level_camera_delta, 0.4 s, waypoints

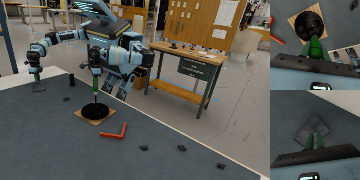R -740 652 1262, -1 100 0, 7 0 100, 12. L -210 503 991, -1 100 1, -37 -1 93, 33. Base. Camera 1466, 4 47 88, 100 -10 0

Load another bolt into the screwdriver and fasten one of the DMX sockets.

R500500500500500499500 L500503500500500500467 B500500500
